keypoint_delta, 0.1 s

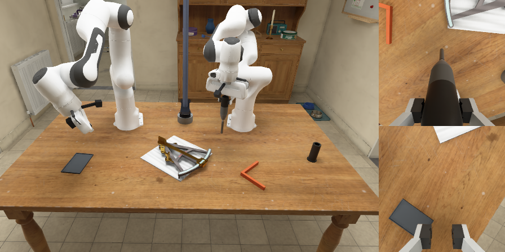R -422 563 890, 37 91 21, 49 0 -87, 22. L 178 517 1068, -2 100 -2, -84 0 54, 37. Camera 822, 1 53 85, 100 -1 0

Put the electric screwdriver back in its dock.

R500500500500500500500500500 L554496491508500490496499509
